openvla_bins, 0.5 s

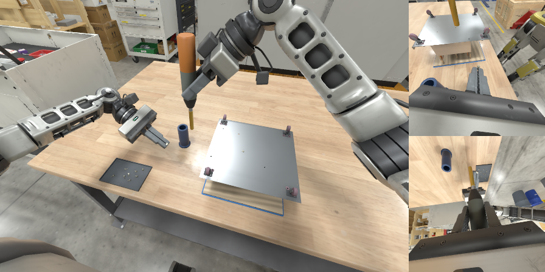R -33 -107 378, -68 47 56, -8 71 -70, 34. L -123 23 509, 78 62 8, -53 73 -43, 2. Base. Head 16 46. Camera 508, 0 -70 -72

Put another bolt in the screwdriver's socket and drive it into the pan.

116 126 129 128 127 127 0 160 115 118 84 114 77 0 128 128 128 128 128
